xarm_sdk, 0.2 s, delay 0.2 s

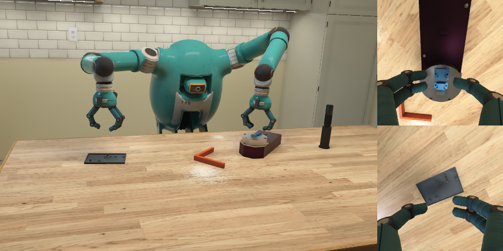R 566 -467 119, 0 0 -100, 50 86 0, 42, tips 0 -30 130, 12 29 131, -12 29 131. L 581 146 99, -2 -1 -100, 73 68 -2, 44, tips 0 31 129, 12 -30 131, -12 -30 131. Base. Camera 1915 -524 527, -92 26 -28, 26 97 4
right.set_servo_cartesian([566.0, -467.0, 118.8, -179.9, -0.1, 149.9])
right.set_gripper_position(284)
right.move_thumb(0.0, -30.4, 129.5)
right.move_index(11.5, 29.0, 130.5)
right.move_middle(-11.5, 28.8, 130.7)
left.set_servo_cartesian([580.6, 146.3, 99.2, -178.8, -0.1, 133.2])
left.set_gripper_position(295)
left.move_thumb(0.0, 31.0, 129.3)
left.move_index(11.5, -29.9, 130.7)
left.move_middle(-11.5, -29.7, 130.8)
base.move(0.0, 0.0, 0.0)

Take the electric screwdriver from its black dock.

right.set_servo_cartesian([565.5, -467.1, 115.5, -179.7, 0.0, 144.9])
right.set_gripper_position(130)
right.move_thumb(0.0, -17.0, 129.5)
right.move_index(11.5, 17.4, 130.5)
right.move_middle(-11.5, 17.1, 130.7)
left.set_servo_cartesian([580.9, 146.9, 104.5, -178.8, -0.1, 133.1])
left.set_gripper_position(296)
left.move_thumb(0.0, 31.6, 129.4)
left.move_index(11.5, -30.1, 130.6)
left.move_middle(-11.5, -29.9, 130.7)
